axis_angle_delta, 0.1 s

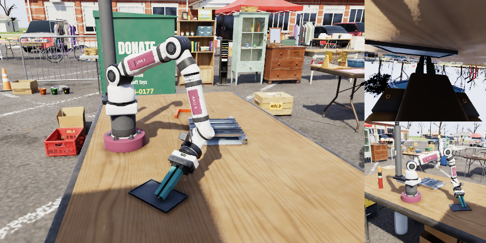R 107 -424 23, -64 -60 -48, 69 -73 -2, 6. Camera 49 -1078 455, 17 93 -32, 98 -18 0

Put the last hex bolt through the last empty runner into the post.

position: 0.0 0.0 -0.2; gripper: 0.0
